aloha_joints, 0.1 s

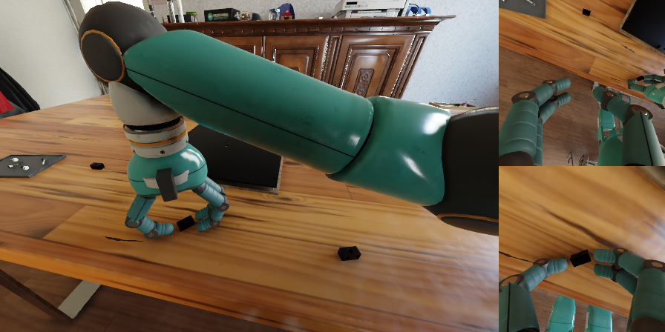R joints 66 6 -52 90 42 -108 151, 385 81 761, 0 0 -100, 26 -97 1, 33, tips 0 -28 130, 12 23 130, -12 23 130. L joints 92 93 -62 115 -76 92 -40, 423 331 997, 0 0 -100, 8 -100 0, 32, tips 0 25 145, 12 -24 146, -12 -24 147. Torso joints 441. Base. Camera 193 -6 1000, 84 -6 -54, -7 -100 0
[1.607, 1.620, -1.089, 2.012, -1.330, 1.599, -0.700, 0.25, 0.000, 0.025, 0.145, 0.012, -0.024, 0.146, -0.012, -0.024, 0.147, 1.144, 0.112, -0.899, 1.572, 0.740, -1.894, 2.632, 0.26, 0.000, -0.028, 0.130, 0.012, 0.023, 0.130, -0.012, 0.023, 0.130, 0.441, 0.000, 0.000, 0.000]

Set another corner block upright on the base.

[1.607, 1.619, -1.089, 2.012, -1.331, 1.600, -0.699, 0.25, 0.000, 0.025, 0.145, 0.012, -0.024, 0.146, -0.012, -0.023, 0.146, 1.140, 0.114, -0.901, 1.572, 0.737, -1.888, 2.630, 0.25, 0.000, -0.025, 0.129, 0.012, 0.023, 0.131, -0.012, 0.022, 0.130, 0.441, 0.000, 0.000, 0.000]
